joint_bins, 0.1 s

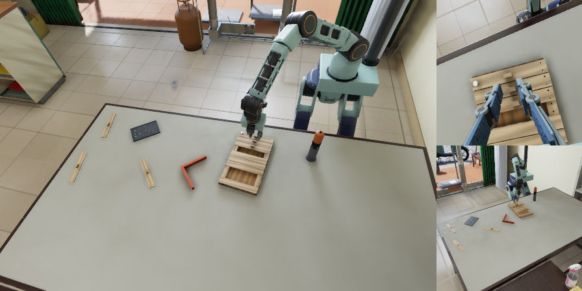R joints 55 54 28 76 -32 72 -13, 424 -370 71, -27 3 -96, 12 99 -1, 30. Torso joints 309. Base. Camera 1197 -277 1025, -57 -21 -80, -25 97 -8

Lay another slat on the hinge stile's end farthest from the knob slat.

128 127 128 127 129 129 128 55 128 128 128 128
